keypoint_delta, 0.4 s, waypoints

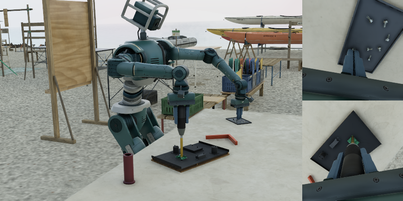R 118 422 1598, 0 100 -1, -99 0 -15, 36. L 534 604 2328, -3 100 6, -91 0 -41, 2. Base. Camera 1379, -1 20 98, 100 3 0

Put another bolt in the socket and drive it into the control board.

R500504500464500496536501506 L500500500504500502496500499 B500500500
